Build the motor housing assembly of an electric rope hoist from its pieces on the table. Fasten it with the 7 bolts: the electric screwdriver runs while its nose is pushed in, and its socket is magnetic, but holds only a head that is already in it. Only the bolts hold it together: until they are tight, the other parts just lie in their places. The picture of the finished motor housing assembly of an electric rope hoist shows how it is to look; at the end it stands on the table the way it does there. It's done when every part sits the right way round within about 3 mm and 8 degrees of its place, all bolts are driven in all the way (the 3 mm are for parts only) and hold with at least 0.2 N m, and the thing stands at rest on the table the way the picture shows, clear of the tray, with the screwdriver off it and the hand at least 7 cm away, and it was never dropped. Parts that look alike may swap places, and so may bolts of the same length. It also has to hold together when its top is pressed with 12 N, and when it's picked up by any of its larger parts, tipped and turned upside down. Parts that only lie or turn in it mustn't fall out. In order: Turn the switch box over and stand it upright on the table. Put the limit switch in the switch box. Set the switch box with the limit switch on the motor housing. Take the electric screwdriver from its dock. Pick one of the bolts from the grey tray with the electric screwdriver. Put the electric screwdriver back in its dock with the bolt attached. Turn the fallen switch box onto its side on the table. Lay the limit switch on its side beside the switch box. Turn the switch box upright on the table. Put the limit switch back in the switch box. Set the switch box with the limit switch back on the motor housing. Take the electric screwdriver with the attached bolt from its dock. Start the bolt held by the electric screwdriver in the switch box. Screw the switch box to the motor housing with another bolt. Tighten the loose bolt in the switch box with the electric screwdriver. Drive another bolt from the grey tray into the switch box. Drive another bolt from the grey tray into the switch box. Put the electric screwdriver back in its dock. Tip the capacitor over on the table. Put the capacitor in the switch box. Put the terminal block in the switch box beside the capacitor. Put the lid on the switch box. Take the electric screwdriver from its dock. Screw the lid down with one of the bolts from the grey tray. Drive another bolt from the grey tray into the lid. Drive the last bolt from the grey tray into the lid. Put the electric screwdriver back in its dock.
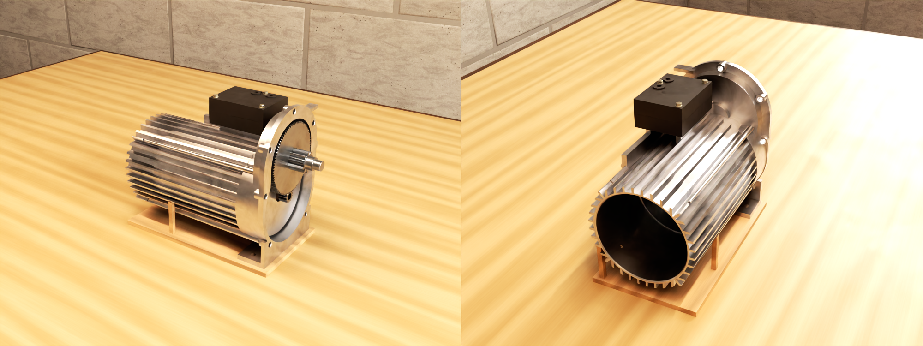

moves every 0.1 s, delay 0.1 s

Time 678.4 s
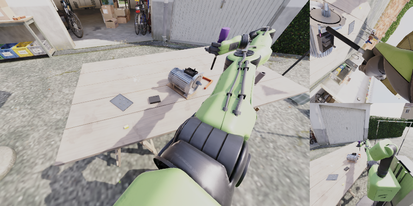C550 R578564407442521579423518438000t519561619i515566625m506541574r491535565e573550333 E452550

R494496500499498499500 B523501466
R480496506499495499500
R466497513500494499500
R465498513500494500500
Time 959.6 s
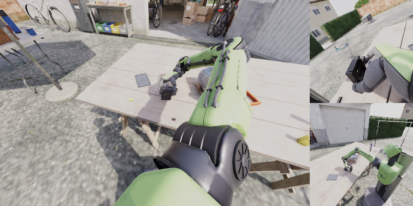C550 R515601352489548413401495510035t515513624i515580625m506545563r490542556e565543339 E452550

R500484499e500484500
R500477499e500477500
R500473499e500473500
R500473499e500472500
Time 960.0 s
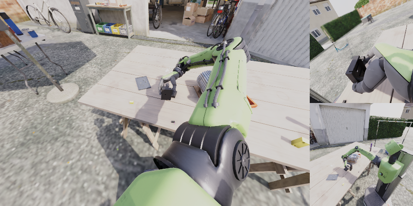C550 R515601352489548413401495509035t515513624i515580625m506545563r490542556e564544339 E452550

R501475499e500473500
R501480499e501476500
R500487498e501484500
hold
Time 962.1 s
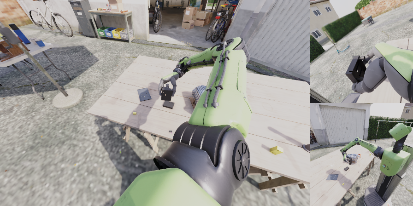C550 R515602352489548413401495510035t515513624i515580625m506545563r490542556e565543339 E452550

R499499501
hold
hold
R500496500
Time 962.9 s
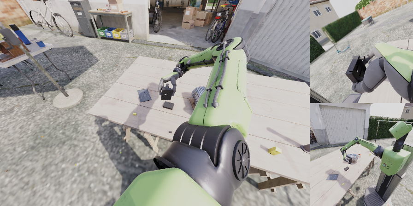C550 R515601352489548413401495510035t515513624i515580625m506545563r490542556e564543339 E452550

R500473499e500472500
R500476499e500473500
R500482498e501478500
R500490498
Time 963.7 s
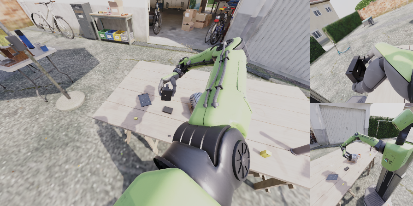C550 R515602352489548413401495510035t515513624i515580625m506545563r490542556e565543339 E452550

hold
hold
R499501500501500501500
R497509499503501502500
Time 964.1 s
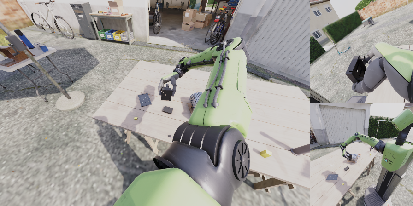C550 R515602352489548413401495510035t515513624i515580625m506545563r490542556e565543339 E452550

R494517498506502504500
R491524498511503506500
R490529498514504507500
R490531497515504506500
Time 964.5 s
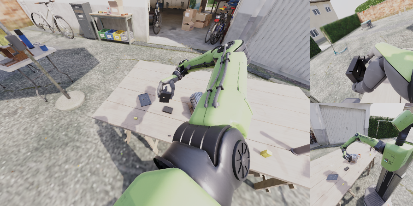C550 R513608352484555418401488512035t515513624i515580625m506545563r490542556e566545339 E452550

R490530497515504505500
R490529498516504505500
R491529498516504505500
R492529497516504503500
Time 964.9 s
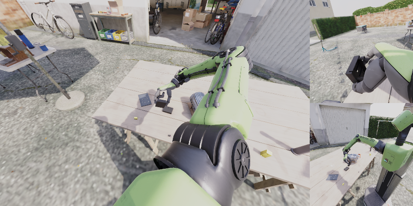C550 R508622351474570434404476513035t515513624i515580625m506545563r490542556e570550337 E452550

R493529497516504502500
R493527498517504502500
R494526498517503502500
R496525498516502500500
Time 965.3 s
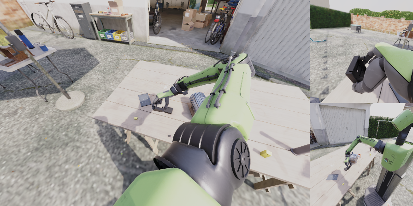C550 R504636350467583454406469512035t515513624i515580625m506545563r490542556e574554334 E452550

R497524498516502499500
R497523498516502499500
R498521497516502498500
R499520497516502497500
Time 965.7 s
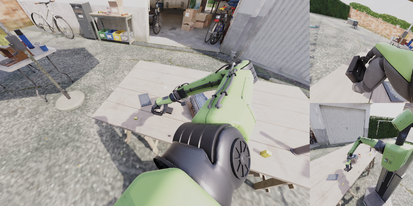C550 R503647350466591477406467507035t515513624i515580625m506545563r490542556e577559331 E452550

R500519496516501496500
R501518496516501495500
R502516496515501494500
R503514495515500493500
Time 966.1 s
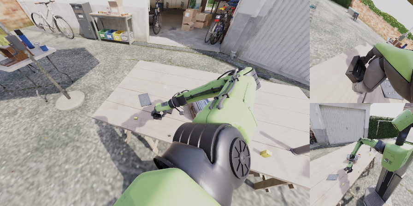C550 R503657349472596501404472501035t515513624i515580625m506545563r490542556e581563327 E452550

R504512494515500493500
R506511494514500492500
R507510493513499491500
R508509493512499490500
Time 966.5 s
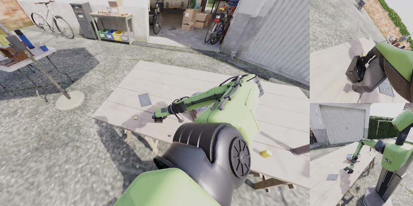C550 R505663348482596522402483496035t515513624i515580625m506545563r490542556e584568323 E452550

R509507493512499490500
R510505492512499489500
R510504491511498489500
R509503493508498491500
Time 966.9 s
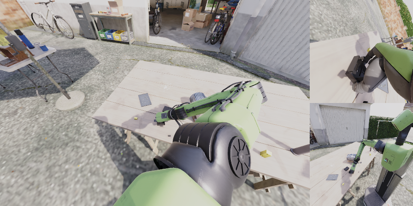C550 R510666346497592540400499493035t515513624i515580625m506545563r490542556e587571318 E452550

R507502495505499493500
R503500497503500496500
hold
hold
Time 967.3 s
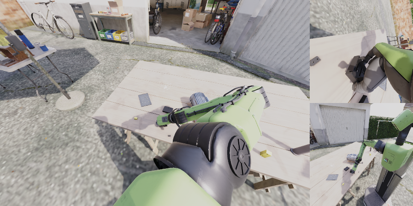C550 R514667344505587549401510492035t515513624i515580625m506545563r490542556e589574315 E452550

hold
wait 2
R500501500
R500503500e499502502
R500504500
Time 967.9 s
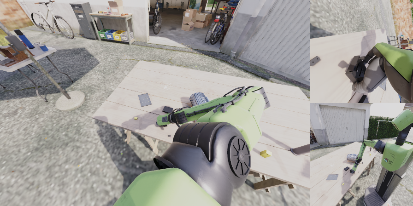C550 R514667344505587549401510492035t515513624i515580625m506545563r490542556e589574315 E452550

hold
hold
R499500499
hold
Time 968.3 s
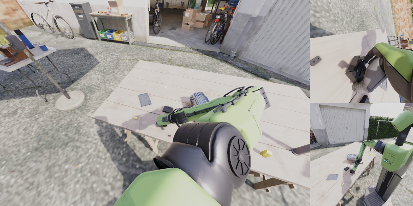C550 R514667344505587549401510492035t515513624i515580625m506545563r490542556e589574315 E452550

hold
hold
R500500500
R500503500500499502500
R501510500499497506500
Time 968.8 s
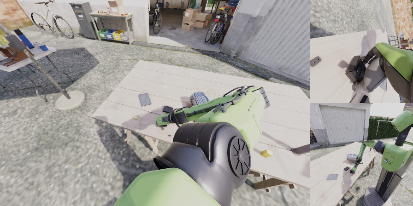C550 R514667344505587549401510492035t515513624i515580625m506545563r490542556e589574316 E452550

R503515501500496508500
R502515500502497508500
R500512500503499507500
R500510500503501505500
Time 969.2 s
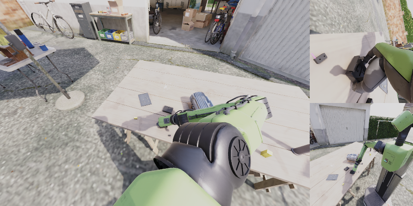C550 R514672344494587549401500487035t515513624i515580625m506545563r490542556e592581307 E452550

R500507500502501503500
R500503499
hold
R500501500t501508500
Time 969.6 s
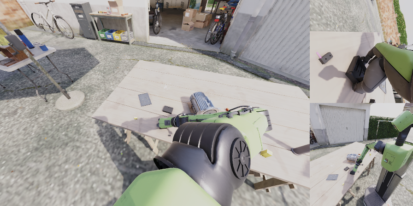C550 R514675344490585552401495488035t515513624i515580625m506545563r490542556e593587301 E452550

hold
Rt501507500i500494500
Rt501503500i500498500
Rt500499500i500501500
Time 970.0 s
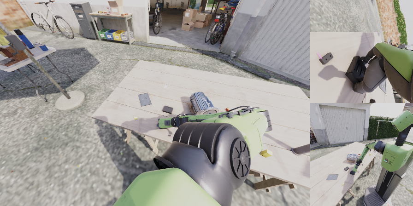C550 R514675344490585552401495488035t514512624i515580625m506545563r490542556e593587301 E452550

Rt500498500i500502500
Rt500496500i500503500
Rt500495500i500503500
Rt501489500i500508500m500499504r500499504
Rt502489500m500500506r500499505
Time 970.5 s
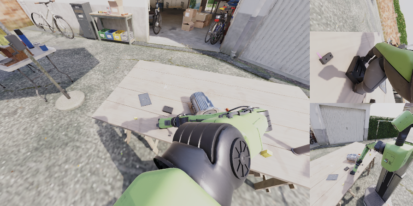C550 R514675344490585552401495488040t513510624i515584625m506545563r490542556e593587301 E452550

Rt502491500m500500506r500499505
Rt503495500m500500505r500499505
Rm500499504r500499504
Rt502500500m500499503r500499503
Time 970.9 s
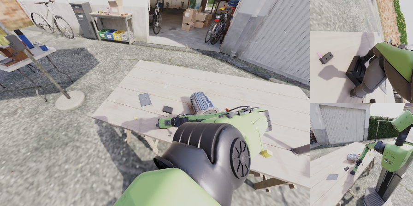C550 R514675344490585552401495488053t514499624i515590625m506545571r490541563e593587301 E452550

Rt502501500m500499502
hold
Rt503502500m500500501
Rt503503500
hold
Rt503504500
R499498500499500500500
R499495500498499499500t503504501
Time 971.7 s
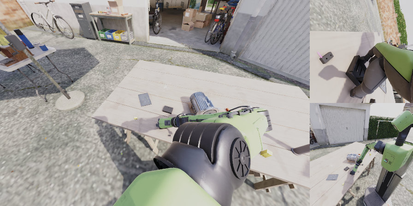C550 R514675344490585552401496488052t515500624i515590625m506543574r490540566e593587301 E452550

R499491501498499496500t500502501
R499488501497500494500t498500500
R498486500498502492500
R498486499499503491500
